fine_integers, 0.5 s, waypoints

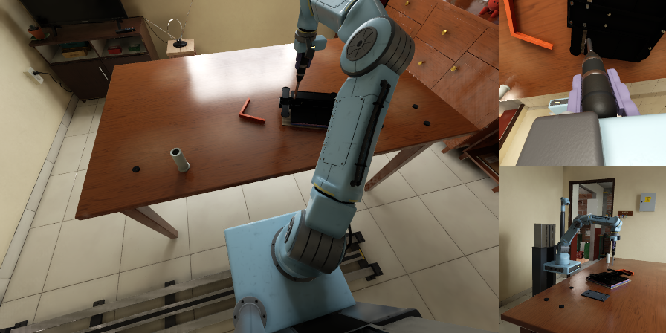R 643 -180 249, 0 0 -100, 0 -100 0, 33. Base. Camera 7 168 636, 52 -13 -84, -24 -97 0
64273,-17963,24879,-31382,20,60,3255,0,0,0

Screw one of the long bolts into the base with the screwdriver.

67214,-23945,23082,-31440,25,54,0,-2,0,0
